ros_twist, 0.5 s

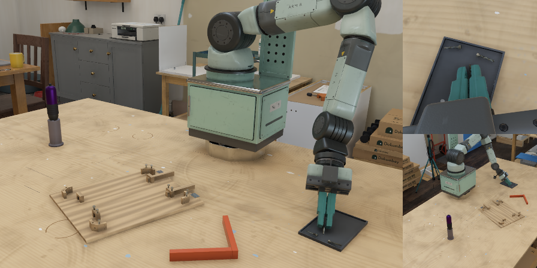R 297 400 21, 64 22 -74, 33 -94 0, 6. Camera 1094 613 485, -78 -53 -33, -57 82 2

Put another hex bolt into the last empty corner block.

twist: {linear: {x: 0.001, y: -0.002, z: 0.025}, angular: {x: 0.00, y: 0.01, z: 0.00}}
gripper: {position: 0.000}
